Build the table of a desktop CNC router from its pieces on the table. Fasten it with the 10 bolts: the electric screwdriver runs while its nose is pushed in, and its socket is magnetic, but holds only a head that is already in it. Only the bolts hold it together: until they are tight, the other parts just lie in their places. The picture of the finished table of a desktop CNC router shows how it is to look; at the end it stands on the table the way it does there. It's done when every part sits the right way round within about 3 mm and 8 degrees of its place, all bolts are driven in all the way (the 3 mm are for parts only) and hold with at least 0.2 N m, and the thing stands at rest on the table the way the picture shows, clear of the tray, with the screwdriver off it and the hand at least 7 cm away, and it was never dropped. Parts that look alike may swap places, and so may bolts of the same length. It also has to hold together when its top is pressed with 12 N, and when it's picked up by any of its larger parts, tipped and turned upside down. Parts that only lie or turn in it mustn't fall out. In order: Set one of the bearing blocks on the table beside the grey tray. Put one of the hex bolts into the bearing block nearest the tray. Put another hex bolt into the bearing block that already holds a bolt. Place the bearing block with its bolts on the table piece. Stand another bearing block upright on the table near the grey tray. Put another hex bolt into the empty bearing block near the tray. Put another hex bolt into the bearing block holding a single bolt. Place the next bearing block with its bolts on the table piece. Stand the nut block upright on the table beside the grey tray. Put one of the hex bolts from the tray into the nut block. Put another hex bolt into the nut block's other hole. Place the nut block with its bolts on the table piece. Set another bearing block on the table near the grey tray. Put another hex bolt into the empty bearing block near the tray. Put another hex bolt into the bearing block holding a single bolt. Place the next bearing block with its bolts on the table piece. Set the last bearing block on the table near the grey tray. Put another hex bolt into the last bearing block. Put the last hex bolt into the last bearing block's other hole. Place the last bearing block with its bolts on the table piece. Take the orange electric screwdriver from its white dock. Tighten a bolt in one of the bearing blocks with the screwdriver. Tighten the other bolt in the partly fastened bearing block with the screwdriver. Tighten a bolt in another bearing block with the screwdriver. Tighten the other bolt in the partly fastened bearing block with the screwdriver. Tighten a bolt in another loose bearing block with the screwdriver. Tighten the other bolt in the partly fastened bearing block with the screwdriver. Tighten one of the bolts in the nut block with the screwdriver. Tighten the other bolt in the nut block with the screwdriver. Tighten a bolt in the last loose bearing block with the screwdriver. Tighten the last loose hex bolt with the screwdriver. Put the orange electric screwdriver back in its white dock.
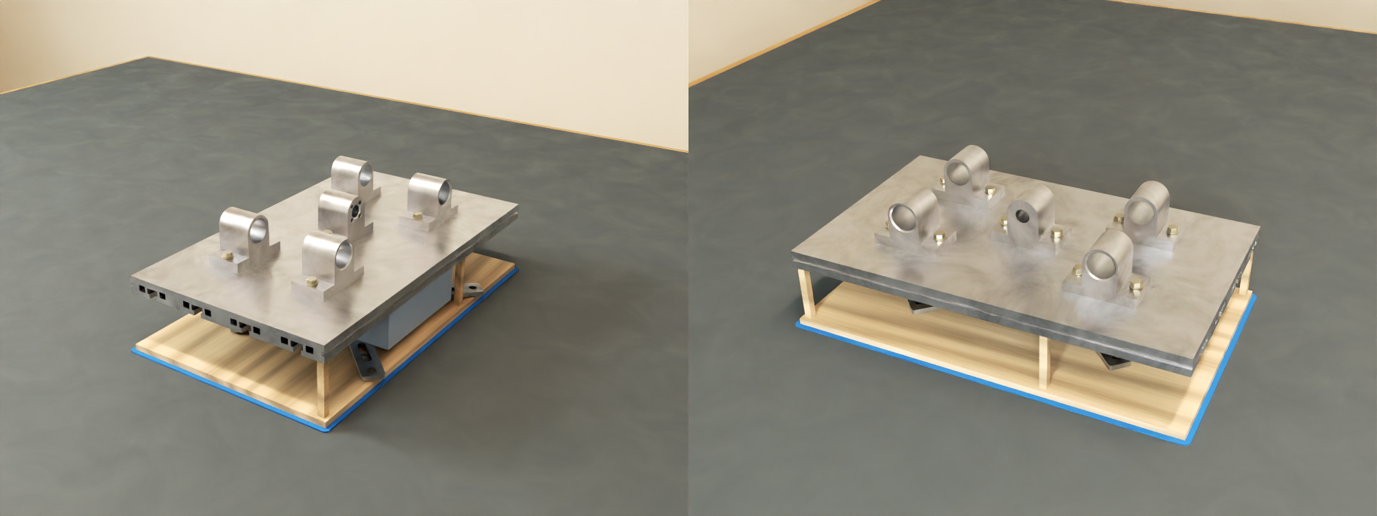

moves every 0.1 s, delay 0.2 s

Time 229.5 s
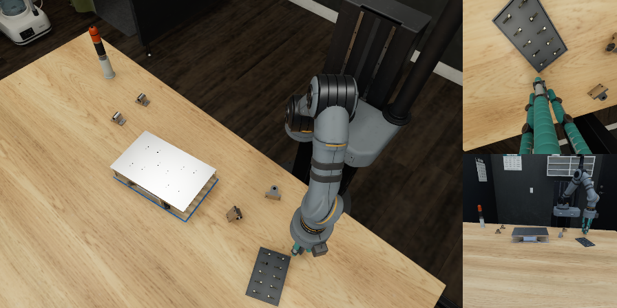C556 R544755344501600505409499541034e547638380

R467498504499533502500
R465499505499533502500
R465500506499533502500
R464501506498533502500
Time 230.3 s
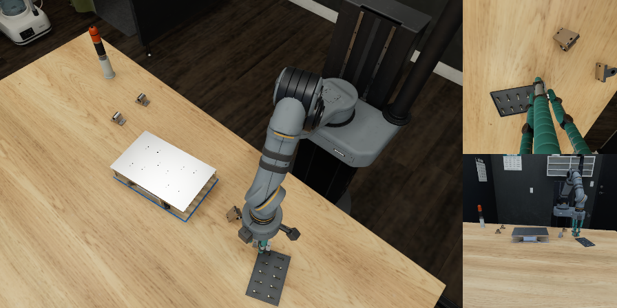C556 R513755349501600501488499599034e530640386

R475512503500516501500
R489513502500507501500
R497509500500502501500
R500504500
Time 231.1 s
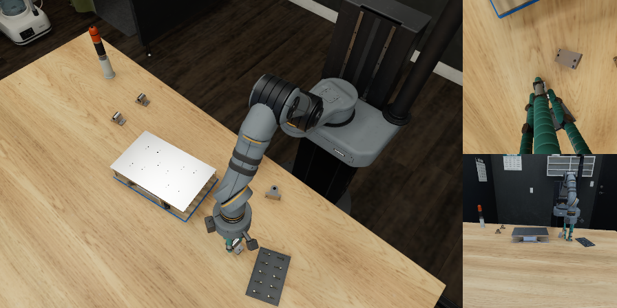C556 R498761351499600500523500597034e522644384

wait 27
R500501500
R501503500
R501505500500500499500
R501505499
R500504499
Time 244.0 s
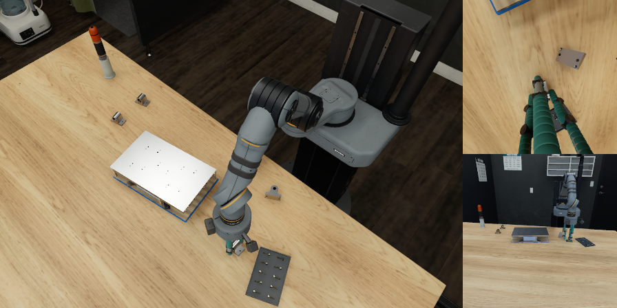C556 R499763351500600500522500597045e521645383

R501498500
R500497500
R500493500
R500487500
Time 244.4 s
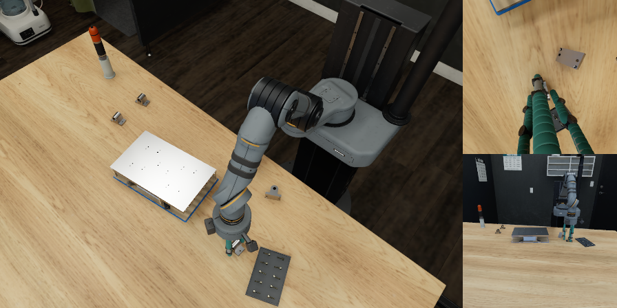C556 R499763351500600500523500597048e521645384

R505482497501498503500
R513478493503495507500
R523483487506491513500
R530493482509487519469
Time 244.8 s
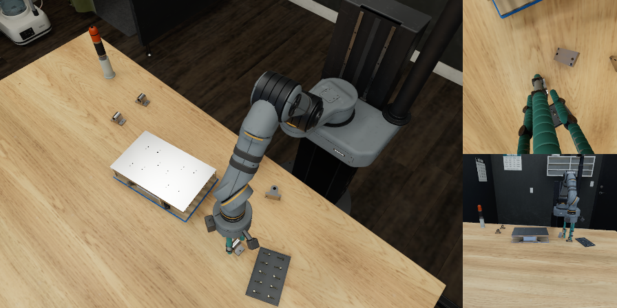C556 R500756350497600501520500598048e527641385

R535500479512485522500
R536503477513484523500
R535506478513485522500
R534510479513487519500
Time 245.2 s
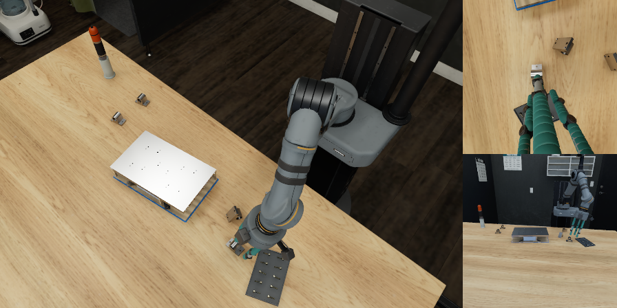C556 R513753342469594512502488599037e549642371

R524513485510490514500
R511516493505495508500
R501513499
R499507501500499500500
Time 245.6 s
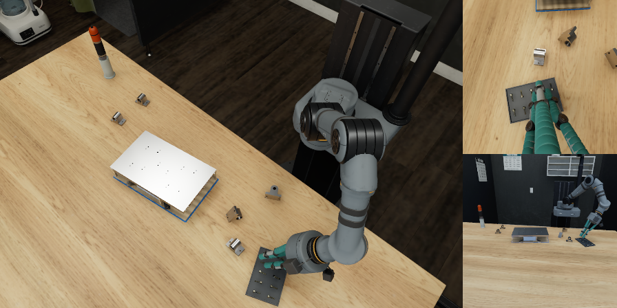C556 R525758335445581519490471595017e565652356

R500503500
hold
hold
hold
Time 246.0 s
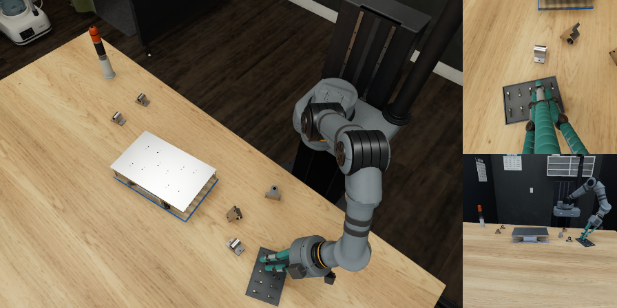C556 R525761335444581519490470595017e565654355

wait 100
R499501501
R498503502
R497505503500499500500
R497505503
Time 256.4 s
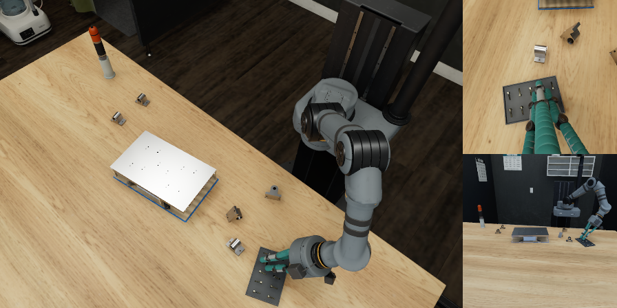C556 R524761335444581519490471595017e565654355

R498504502
R500504500
R500504499500499500497
R500503499
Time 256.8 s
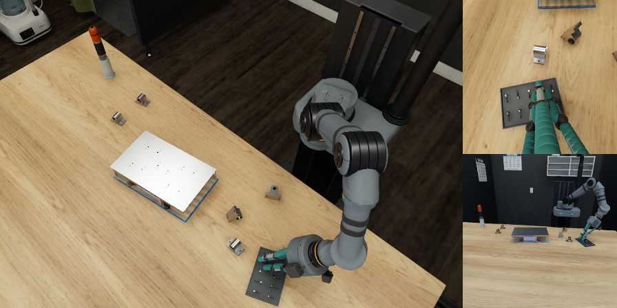C556 R523763336444581519489471595017e564655355

hold
hold
R500502500500500500496
hold
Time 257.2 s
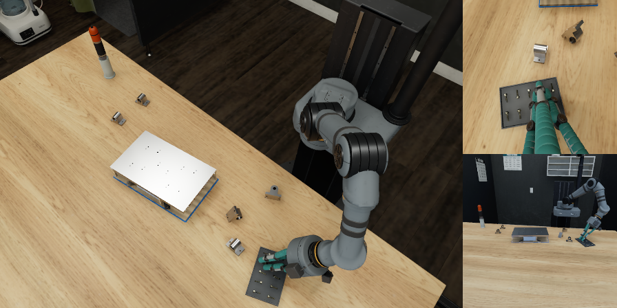C556 R524764336444581518488471595014e564655354

hold
hold
R500501500
hold
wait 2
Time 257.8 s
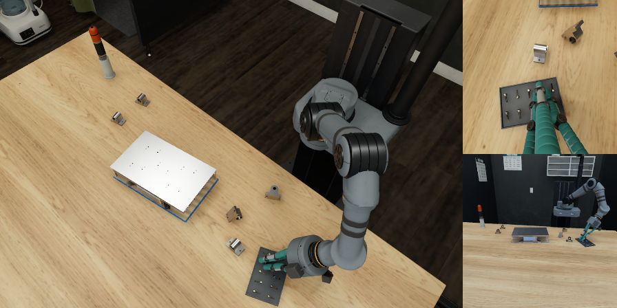C556 R524764336444581518488470595012e564655354

hold
Re497503502
hold
hold
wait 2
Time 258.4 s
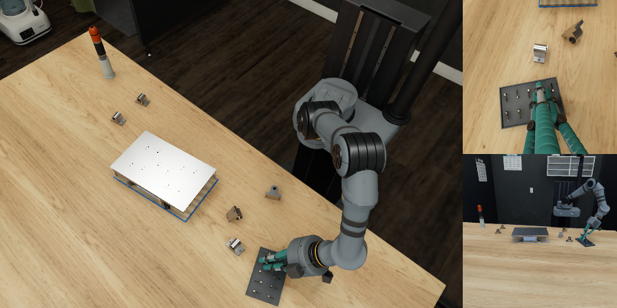C556 R524764336444581518488470595012e564655355

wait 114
R500500500
R500498500
R499491501499501499500
R498483502498501497500
R496472504494502492500
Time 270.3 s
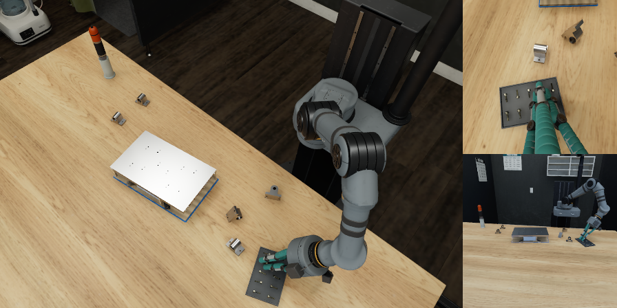C556 R524763336444581518488471595012e563654356

R492463505490504487500
R488459508486506482500
R486459509484506478500
R482464511484506477500
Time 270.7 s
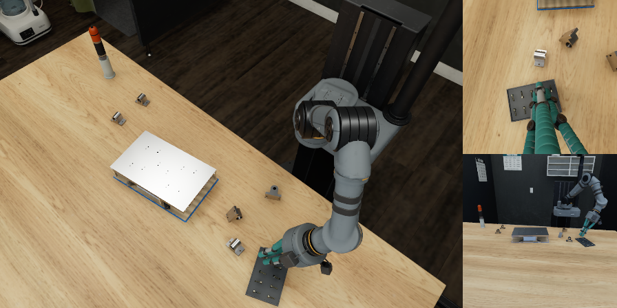C556 R522752337454588512489481598012e557643368

R478472514485507477500
R474483516486507477500
R471493517487506477500
R469505519487506476500
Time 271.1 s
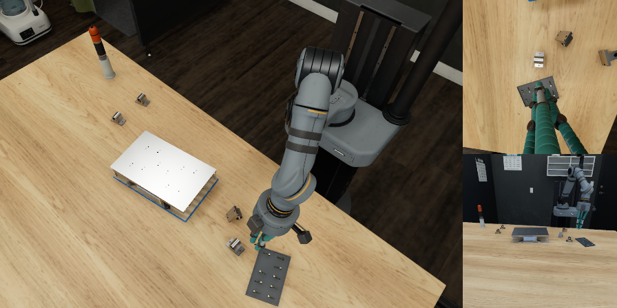C556 R513736343488599490498510599012e538631399

R470515519487507475500
R474526516487507474500
R479535512487506474500
R484540509488506476500
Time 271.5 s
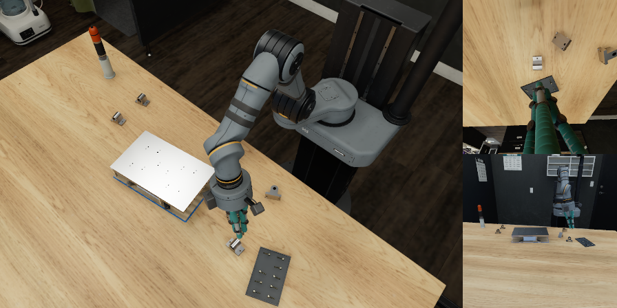C556 R501739351521593471514527595012e515638408

R488540507490505480500
R493532504493503487500
R498522500497502494500
R501513499499501498500
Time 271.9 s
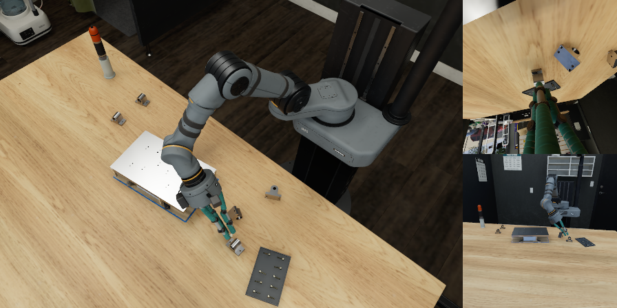C556 R495756355547576455531534589012e492657410

R502507499
hold
hold
hold
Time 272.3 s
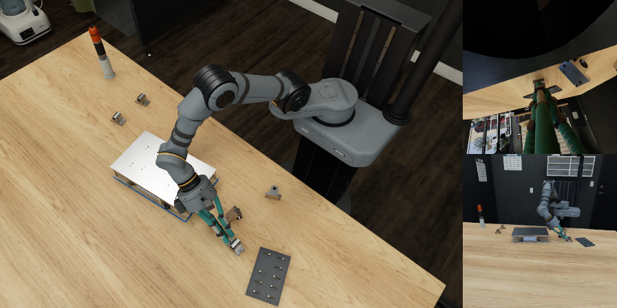C556 R495761355549574453533534588012e490660409

hold
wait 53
R500502500
R500505500
R499506500e501507501
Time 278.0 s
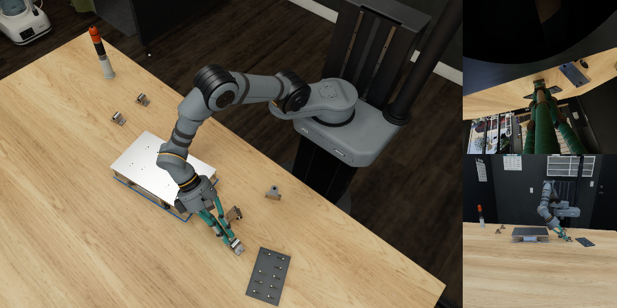C556 R495761355549574453533534588012e490660409

R499506500
R500500500
hold
hold
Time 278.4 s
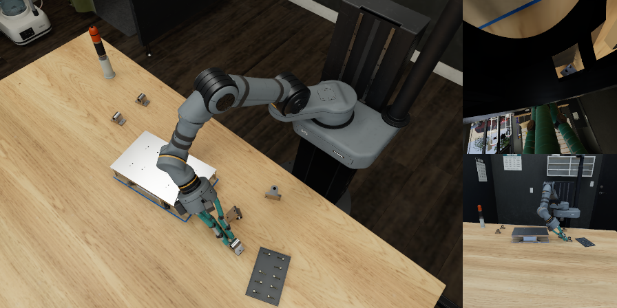C556 R495763355548574453533534588012e490662409

hold
hold
hold
hold
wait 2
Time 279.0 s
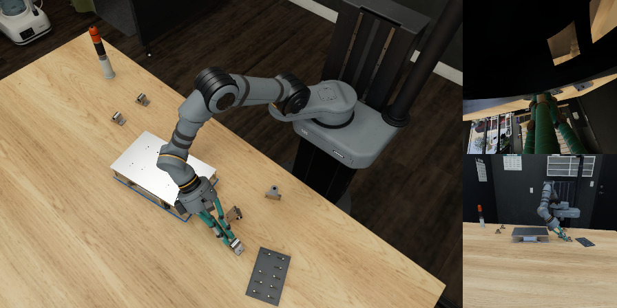C556 R495763355548574453533534588012e490662409

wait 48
R500502500
R500503500
hold
hold
hold
hold
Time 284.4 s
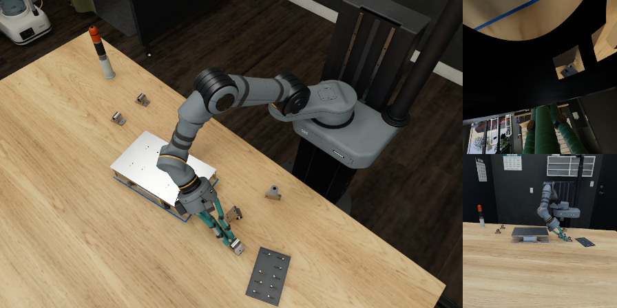C556 R495763355549574453533534588012e490662409

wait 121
R500500500500500500505
hold
R500499500
hold
R500499500
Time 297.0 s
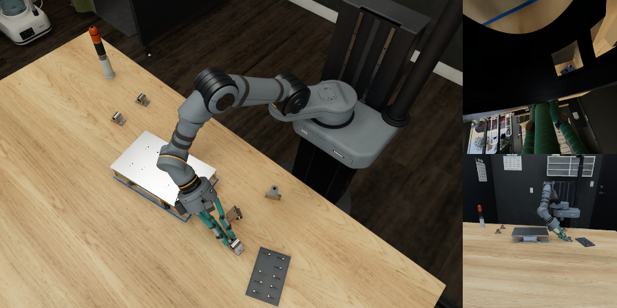C556 R495763355548574453533534588017e490662409

R499498500
R499496501
R498490502501499500500
R499483501504498501500
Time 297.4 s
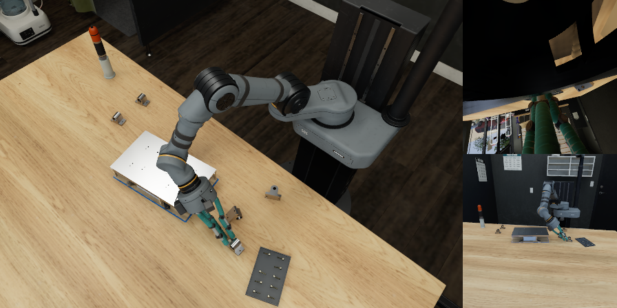C556 R494762355548574453533534588017e490662409

R504478493512494505500
R511476485521489508500
R516482478527486512500
R518489474528485515500
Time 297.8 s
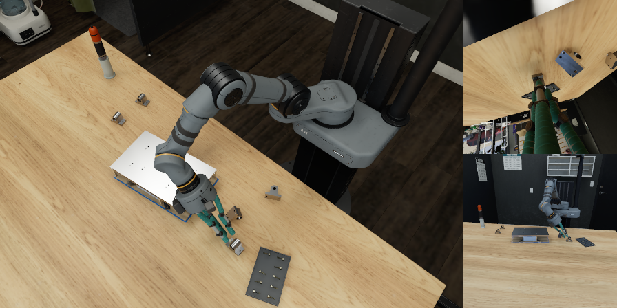C556 R495754354548581466526524593017e495657407

R520494472525484518500
R521496471522484522500
R523498472517484526500
R524500472512483528500
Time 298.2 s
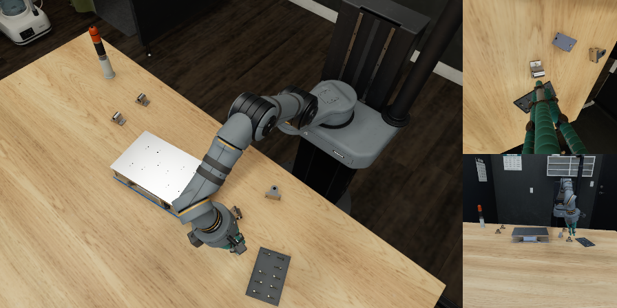C556 R504749341525596514500486599017e516658377

R523502473507484530500
R522506474502485531500e560501480
R521512475498485532500
R519518478496486531500
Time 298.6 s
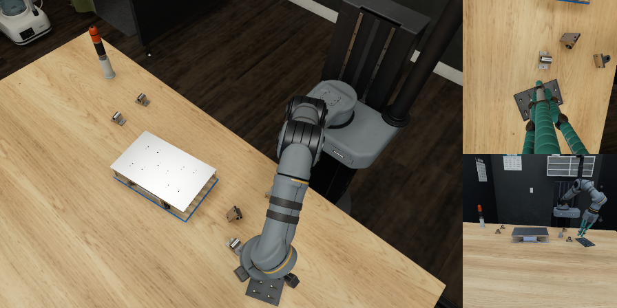C556 R514751329478594526488471595017e541658363

R514520483496489522500
R506520491497493512500
R500515497498497505500
R499508500
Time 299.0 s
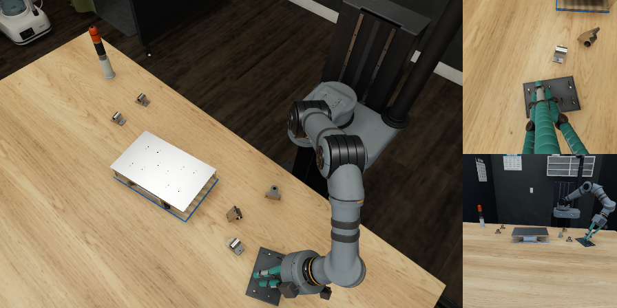C556 R519759322445582516483470594017e558663357

hold
R501501501500500500500
hold
hold
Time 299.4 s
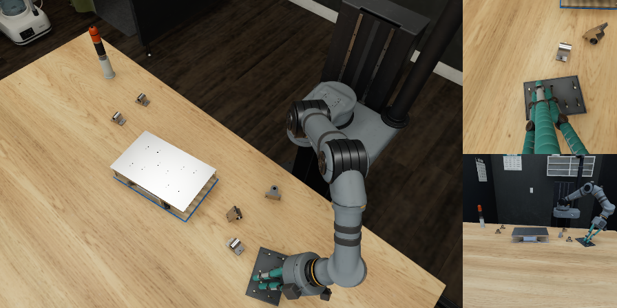C556 R519761322444581515483470594017e558664357

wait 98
R500501500
R499503499
R498505499500501500500
R498505500500502500500
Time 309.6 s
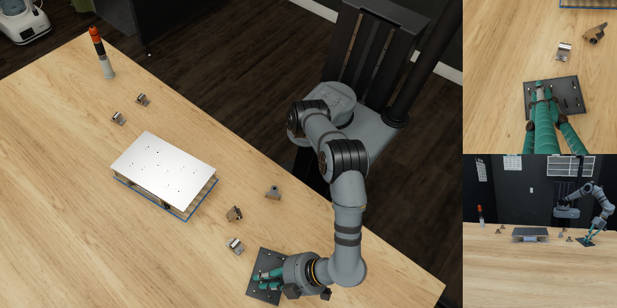C556 R519761322444581515483470594017e558664357

R499505500500502500500
R500504500
R500503500500501500497
R500503500
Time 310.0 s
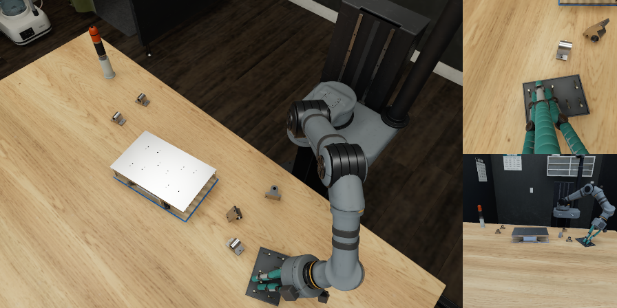C556 R518763322444581517485470594017e558666355

hold
hold
R500501500500499500496
hold
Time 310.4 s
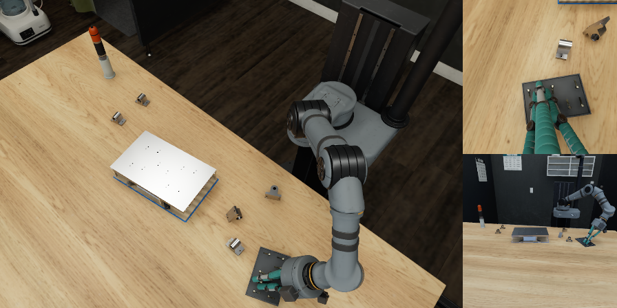C556 R518764322444581517486470594014e558667355

R500501500500500500500
hold
hold
hold
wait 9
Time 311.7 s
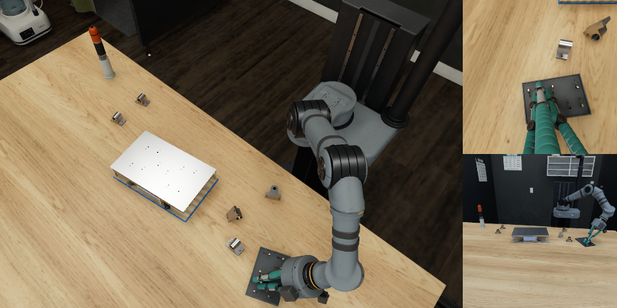C556 R518764322444581517486470594012e558667355

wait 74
R500499500
R500496500501499500500
R499491501505495499500
R498488504510489497500
R496489507515482495500
R495492508520477494500
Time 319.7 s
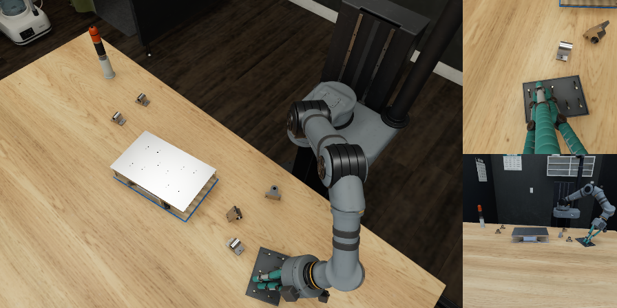C556 R518761322444581518480466592012e558664356

R495495509522476493500
R496497508522476492500
R495498509522475492500
R495499509521475492500
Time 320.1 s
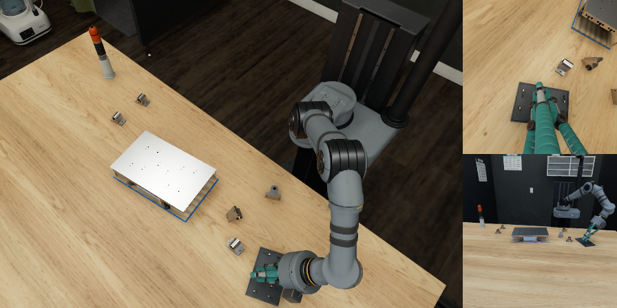C556 R516758326446581523448446566012e556662356

R496499508521475491500
R496499507521476491500
R496499507521476491500
R496500507521476490500
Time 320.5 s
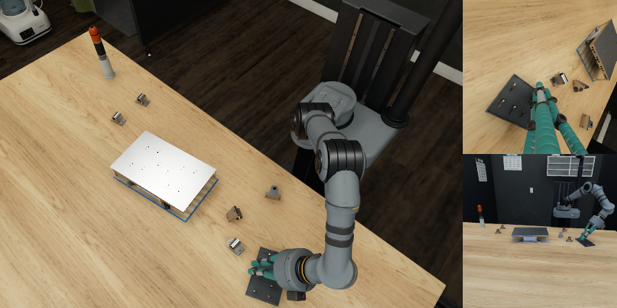C556 R515758329447580527425440528012e556662356

R496500508521476489500
R496500507521476489500
R496500507521476489500
R496500507520476488500
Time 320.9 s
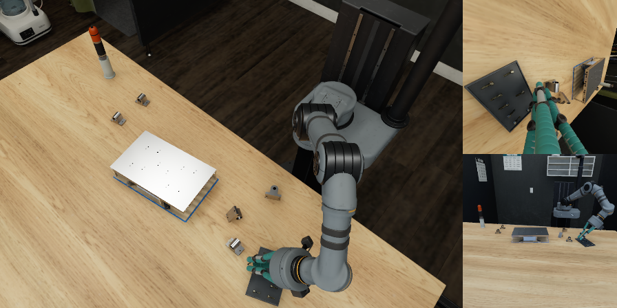C556 R513758333449579534414455475012e554663354

R495500508520476487500
R495500509520476487500
R496501508520476487500
R495501509520476487500
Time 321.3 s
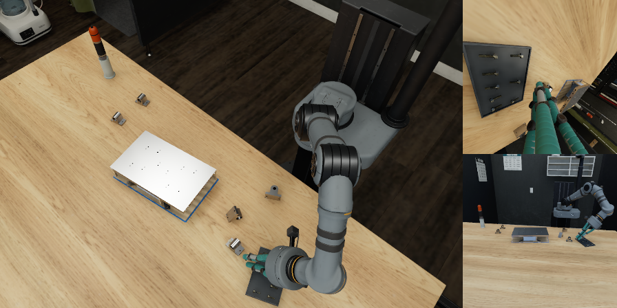C556 R511757337450578539425485435012e553663353

R494501510520477486500
R493502511519479487500
R494506509514484490500
R496508507509490494500
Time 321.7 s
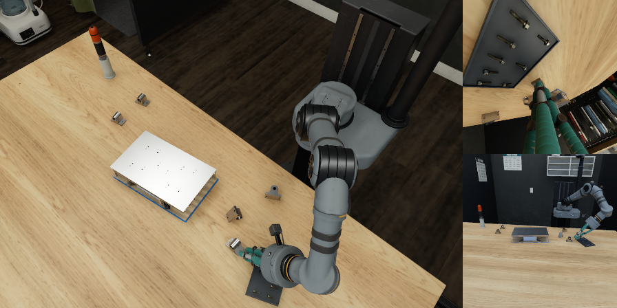C556 R509758341452576544454521414012e551665352

R498507504504495497500
R499505501
hold
hold
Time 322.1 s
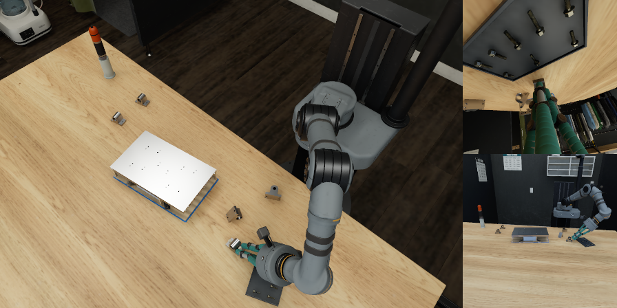C556 R507761343452574546468535412012e550666352

hold
hold
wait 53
R500500501500501498500
hold
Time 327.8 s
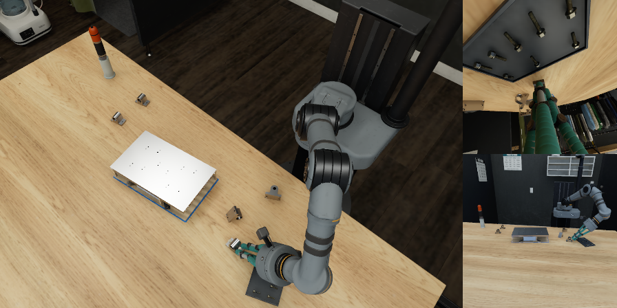C556 R507761343452575546468534412012e550666352

R500500501500501499500
hold
R500500500
hold
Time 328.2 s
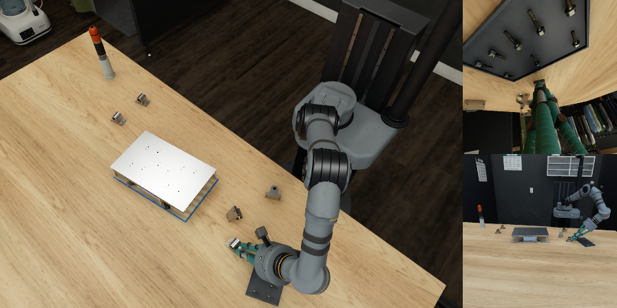C556 R507761343454576547467535412012e549666352

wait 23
R500501500
R500503500
R500505500
R500505500
R500504500
